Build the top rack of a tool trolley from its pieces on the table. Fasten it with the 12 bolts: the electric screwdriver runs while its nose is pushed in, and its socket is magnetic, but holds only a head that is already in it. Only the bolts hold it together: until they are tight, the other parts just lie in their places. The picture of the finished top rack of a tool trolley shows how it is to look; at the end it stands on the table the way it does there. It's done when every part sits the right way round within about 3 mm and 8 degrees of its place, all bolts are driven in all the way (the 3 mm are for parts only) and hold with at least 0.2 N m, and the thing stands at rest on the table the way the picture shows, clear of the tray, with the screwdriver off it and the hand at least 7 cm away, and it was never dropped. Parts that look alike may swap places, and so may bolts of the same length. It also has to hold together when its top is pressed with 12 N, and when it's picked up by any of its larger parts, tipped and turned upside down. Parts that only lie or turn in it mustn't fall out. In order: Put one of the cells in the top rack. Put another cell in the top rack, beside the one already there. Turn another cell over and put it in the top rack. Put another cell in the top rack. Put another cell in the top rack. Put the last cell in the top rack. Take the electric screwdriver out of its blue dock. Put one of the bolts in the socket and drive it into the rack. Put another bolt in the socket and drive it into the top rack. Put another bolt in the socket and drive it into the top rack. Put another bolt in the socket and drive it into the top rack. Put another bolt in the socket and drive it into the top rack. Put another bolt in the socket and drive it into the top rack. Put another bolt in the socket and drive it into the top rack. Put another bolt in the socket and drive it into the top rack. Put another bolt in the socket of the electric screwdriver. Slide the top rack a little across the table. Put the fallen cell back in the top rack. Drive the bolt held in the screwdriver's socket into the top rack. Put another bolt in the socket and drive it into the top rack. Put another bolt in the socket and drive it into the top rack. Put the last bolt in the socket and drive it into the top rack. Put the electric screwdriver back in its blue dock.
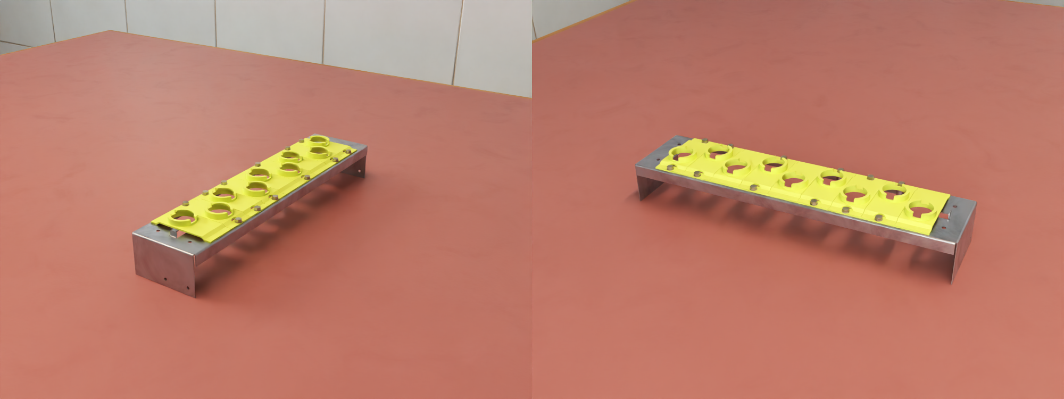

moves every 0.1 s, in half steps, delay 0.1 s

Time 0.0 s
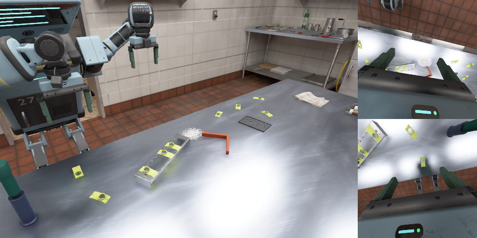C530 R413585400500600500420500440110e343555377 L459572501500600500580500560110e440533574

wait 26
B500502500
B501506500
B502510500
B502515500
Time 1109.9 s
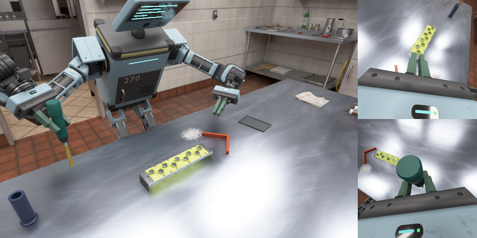C530 R416581376569569478470500405030e357598438 L538609450454552428416500554007e562602563

R409488449500508500500
R408488451500508500500
R412490451
R423496456500506500500
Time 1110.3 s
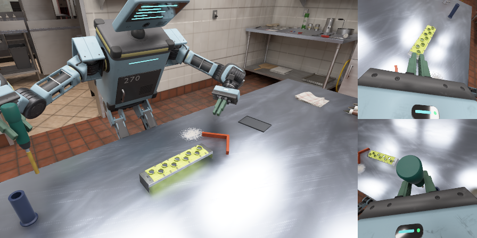C530 R396579365568568474465500406030e352590438 L538609450454552428416500554007e562602563

R441506466500506500500
R462514477
R481518489499502502500
R493518496
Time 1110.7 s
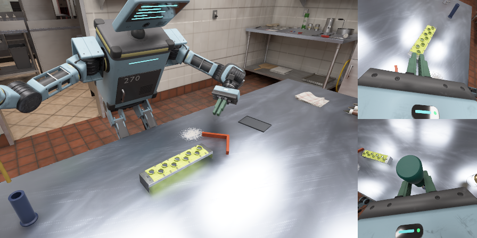C530 R383580357568568472462501408030e350584437 L538609450454552428416500554007e562602563

R500512500
R502504501
hold
hold
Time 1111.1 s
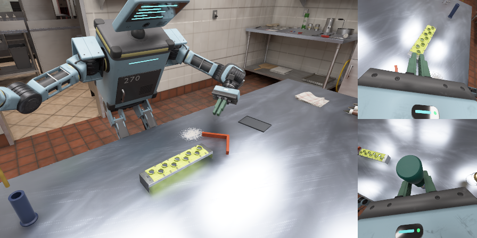C530 R382583357567568472461500408030e350585438 L538609450454552428416500554007e562602563

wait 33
R503502499
R509506497
R513512494
R517514492
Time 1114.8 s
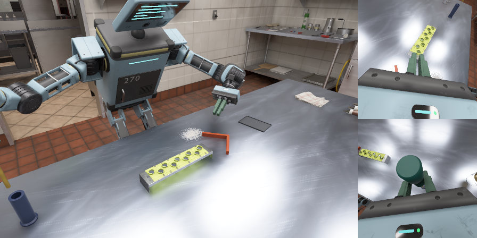C530 R383584356567568472461500408030e350586438 L538609450454552428416500554007e562602563

R517520492
R517526492
R513536494
R507548497
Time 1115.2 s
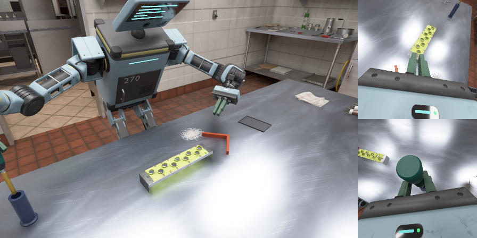C530 R387588354567568472461500408030e352588437 L538609450454552428416500554007e562602563

R500554500
R497552501
R499546502
R501544503
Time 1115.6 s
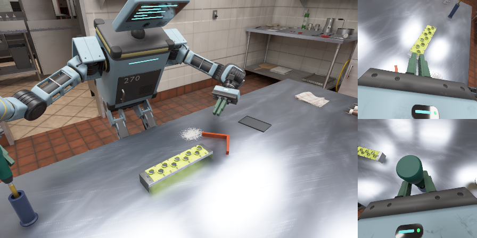C530 R387600354567568472461500408030e351595440 L538609450454552428416500554007e562602563

R500540500
R500536500
R500530500
R499524502
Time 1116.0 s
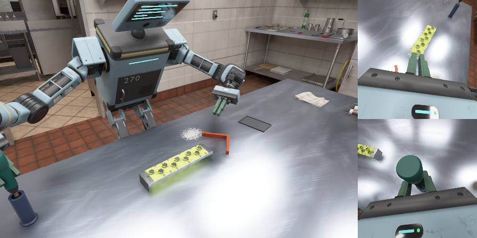C530 R387609354567568472461500408030e350599442 L538609450454552428416500554007e562602563

R499520502
R500514500
R500510500
R499508502
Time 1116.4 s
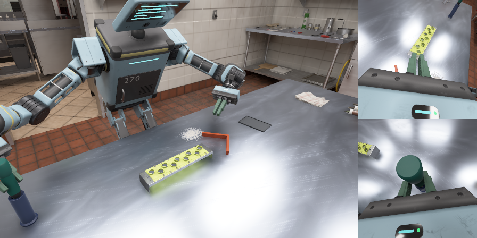C530 R387614354567568472461500408030e350601443 L538609450454552428416500554007e562602563

R502504501
R502502501
hold
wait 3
R502504501501500498523
